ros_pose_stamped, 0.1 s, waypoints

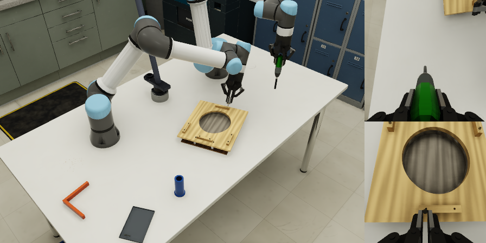R 377 165 97, 13 -47 -87, -92 -38 6, 6. L 495 398 276, 1 -1 -100, -97 -25 -1, 30. Camera 1286 -1002 1202, -56 51 -65, 69 72 -3
right_pose: {position: {x: 0.3772, y: 0.1650, z: 0.0970}, orientation: {x: 0.810, y: -0.531, z: 0.190, w: 0.164}}
right_gripper: {position: 0.0061}
left_pose: {position: {x: 0.4953, y: 0.3980, z: 0.2755}, orientation: {x: 0.792, y: -0.610, z: 0.008, w: 0.002}}
left_gripper: {position: 0.0299}

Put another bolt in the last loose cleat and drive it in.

right_pose: {position: {x: 0.3769, y: 0.1651, z: 0.0972}, orientation: {x: 0.810, y: -0.531, z: 0.189, w: 0.164}}
right_gripper: {position: 0.0000}
left_pose: {position: {x: 0.4970, y: 0.3966, z: 0.2769}, orientation: {x: 0.794, y: -0.608, z: 0.005, w: 0.000}}
left_gripper: {position: 0.0184}
